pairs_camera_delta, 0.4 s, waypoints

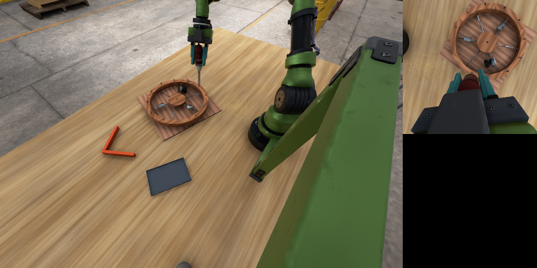R -13 -321 643, -10 82 56, -97 -20 11, 39. Camera 534, 0 -55 -83

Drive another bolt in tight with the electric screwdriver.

position x=+0 y=+4 z=+7 rotation rx=+0.2 ry=+0.1 rz=-0.1 grip=-10
